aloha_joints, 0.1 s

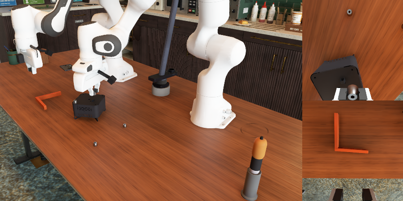R joints 20 7 -11 133 2 39 7, 572 -278 949, 0 0 -100, -1 100 0, 28. L joints 1 12 38 138 -13 34 -17, 437 38 907, -1 0 -100, 91 40 -1, 16. Camera 976 979 1368, -61 -66 -43, -74 67 1
[0.025, 0.206, 0.663, 2.407, -0.223, 0.587, -0.291, 0.20, 0.354, 0.124, -0.195, 2.325, 0.036, 0.688, 0.126, 0.35]

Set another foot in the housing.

[0.060, 0.277, 0.617, 2.408, -0.307, 0.523, -0.229, 0.13, 0.354, 0.124, -0.196, 2.325, 0.035, 0.689, 0.126, 0.35]
